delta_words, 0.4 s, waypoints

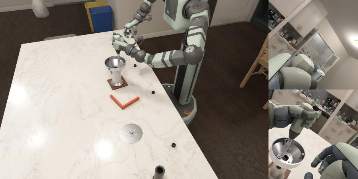R -31 578 1041, -5 93 -35, -94 -16 -28, 6, tips 15 26 90, 15 53 91, 5 37 62, -8 34 55. L -114 517 974, -34 -21 91, 92 14 38, 0, tips 31 -51 87, 17 -30 65, 5 -27 62, -7 -24 58. Base. Camera 1613, 0 70 71, 100 1 0

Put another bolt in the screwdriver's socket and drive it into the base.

R right 0 close 1t500501500i500499500m500500500r500500499 L down 3 away 1 tipaway 0t498490495i501494478m500490484r499489484 B500500500
